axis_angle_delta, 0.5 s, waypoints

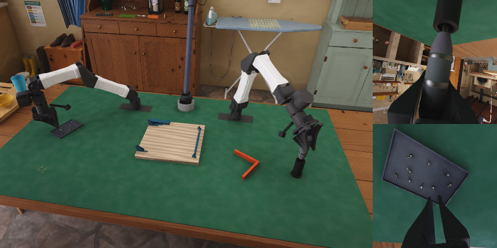R 362 -632 40, 0 0 -100, 95 30 0, 14. L 485 600 166, 71 50 -49, -57 82 1, 35. Camera 1441 267 916, -80 -15 -58, -18 98 0

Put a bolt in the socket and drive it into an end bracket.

right position: 0.0 -0.1 -0.1; rotation: -0.08 -0.07 0.99 0.7
left position: 0.1 0.0 7.4; rotation: 0.50 -0.86 0.11 0.5; gripper: 2.5
